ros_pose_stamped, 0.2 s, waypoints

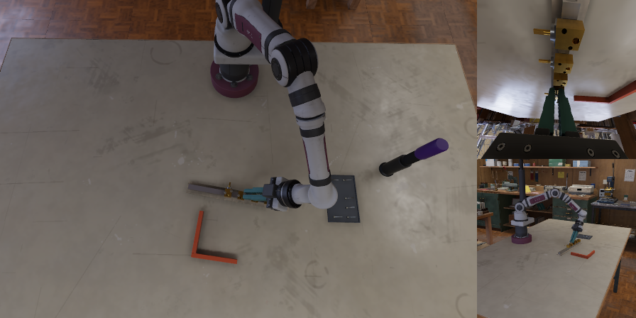R 436 45 52, -12 -64 -76, 98 -18 0, 6. Camera 559 9 781, -30 1 -95, -1 100 1
pose: {position: {x: 0.4359, y: 0.0447, z: 0.0515}, orientation: {x: 0.721, y: 0.600, z: -0.266, w: 0.223}}
gripper: {position: 0.0060}

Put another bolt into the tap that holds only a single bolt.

pose: {position: {x: 0.4355, y: 0.0450, z: 0.0505}, orientation: {x: 0.722, y: 0.600, z: -0.264, w: 0.223}}
gripper: {position: 0.0210}
